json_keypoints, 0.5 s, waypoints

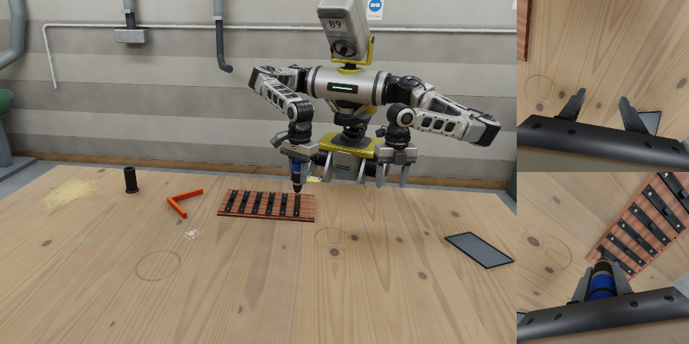R 518 21 136, -1 1 -100, -26 -97 -1, 32. L 400 271 133, 0 1 -100, -54 84 0, 60. Base. Camera 1491 453 623, -79 -46 -40, -51 86 1
{"right": {"points": [519.5, 19.8, 256.1, 525.1, 46.0, 136.2, 511.8, -4.0, 135.9]}, "left": {"points": [399.8, 270.2, 252.9, 378.6, 304.6, 133.0, 421.8, 237.1, 132.8]}, "base": [0.0, 0.0, 0.000]}

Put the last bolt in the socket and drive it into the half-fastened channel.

{"right": {"points": [518.2, 21.7, 256.7, 522.5, 42.2, 136.7, 511.8, 2.1, 136.7]}, "left": {"points": [399.7, 270.3, 253.0, 378.5, 304.6, 133.1, 421.8, 237.1, 132.9]}}
